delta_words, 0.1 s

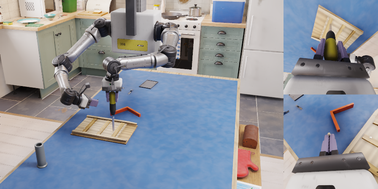R -273 788 1635, 80 42 42, 47 0 -88, 2. L -146 650 1401, -1 100 -3, -100 -1 3, 32. Base. Camera 877, 0 41 91, 100 0 0

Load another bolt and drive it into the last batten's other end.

R right 0 close 2 L right 1 down 3 tipaway 0 close 32 B500500500
